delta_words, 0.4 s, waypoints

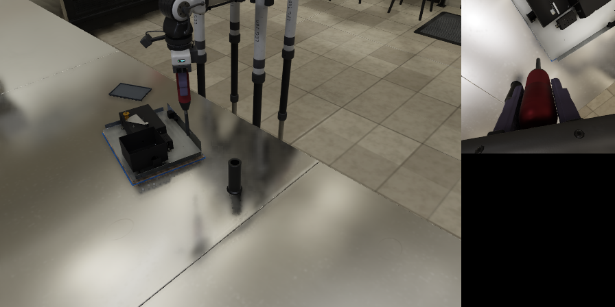R -132 557 950, 0 100 0, -16 0 99, 36. Base. Camera 856, 0 64 77, 100 0 0

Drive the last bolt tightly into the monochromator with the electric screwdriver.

R left 131 down 2 away 90 tipaway 1 cw 16 close 36
